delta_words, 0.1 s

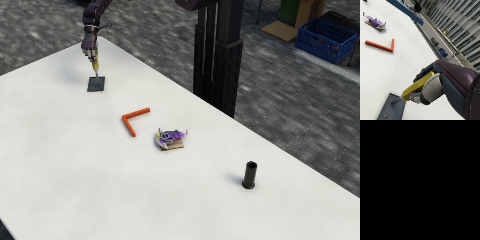R -387 994 1534, 2 99 -10, -13 -9 -99, 21, tips 13 13 104, 20 45 105, 5 47 105, -8 36 47, -18 35 42. Base. Camera 1164, 0 66 75, 100 -1 0

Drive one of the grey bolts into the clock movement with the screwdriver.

R up 1 tipaway 0 close 15t501512498i498494498m499492496r500500500l500499501
